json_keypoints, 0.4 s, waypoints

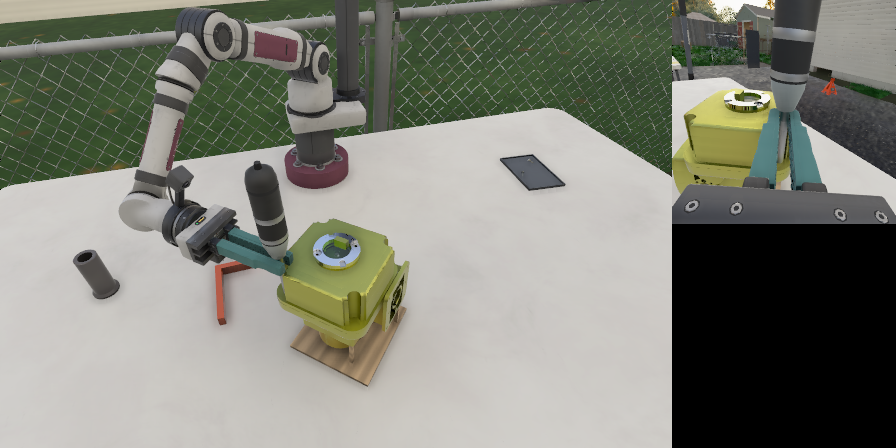R 514 -134 204, 64 77 -4, 77 -64 -1, 10. Camera 866 -125 561, -74 15 -65, 22 97 -4
{"arm": {"points": [437.7, -226.3, 209.6, 503.0, -124.7, 204.4, 525.7, -143.6, 204.1]}}

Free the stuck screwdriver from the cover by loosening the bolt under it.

{"arm": {"points": [458.6, -240.8, 209.5, 506.5, -130.4, 204.5, 524.5, -140.1, 204.4]}}
